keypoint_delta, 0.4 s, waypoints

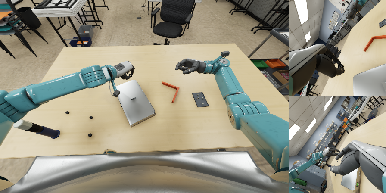R 173 337 361, -74 -11 -66, -67 13 73, 14, tips 15 26 124, 15 67 126, 6 44 74. L -79 403 393, 12 90 42, -63 40 -67, 5, tips 15 -32 125, 15 -61 126, 7 -44 68. Base. Head -1 58. Camera 1368, 0 85 53, 100 0 0

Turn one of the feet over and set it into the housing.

R500500500t500499500i500500500m500500500 L464523545481510462480522452t501493499i501506499m500500500 B500500500
